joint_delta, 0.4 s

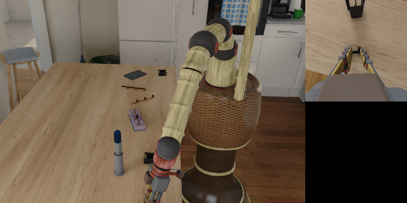R joints -68 53 25 57 -19 36 63, 377 704 33, 24 8 -97, 33 -94 0, 29. Torso joints 255. Base. Camera 330 1503 944, 4 -87 -49, -100 -5 1

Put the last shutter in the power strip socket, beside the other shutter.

R520443488534562549460496
